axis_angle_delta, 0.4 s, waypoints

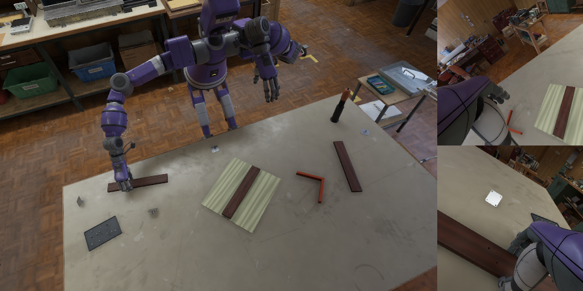R 449 -620 14, 2 6 -100, 97 -23 1, 42, tips 15 23 124, 21 80 125, 4 81 124, -12 82 122. L 550 24 457, 0 0 -100, -100 0 0, 96, tips 15 12 123, 21 -106 124, 4 -106 125, -13 -107 122. Base. Camera 1224 -388 1119, -58 19 -79, 37 93 -5

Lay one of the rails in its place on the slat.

right position: -0.2 0.1 0.6; rotation: 0.43 0.75 0.50 0.8; gripper: 2.7; thumb: 0.2 2.6 -0.8; index: -0.1 -2.1 -0.4; middle: 0.0 -0.9 -0.1; ring: 0.0 -0.4 -0.1
left position: 0.0 -0.1 0.0
base: 0.0 0.0 0.0
